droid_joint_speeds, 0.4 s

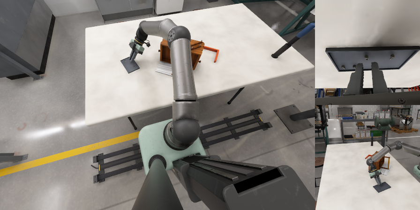R joints 16 65 37 60 7 75 -109, 661 146 33, -26 61 -74, -92 -39 1, 13. Torso joints 395. Base. Camera -11 134 623, 39 -11 -91, -28 -96 0

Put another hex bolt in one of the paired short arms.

[0.01, 0.02, 0.00, 0.03, 0.00, -0.05, 0.00, 0.88, 0.000, 0.000, 0.000, 0.000]
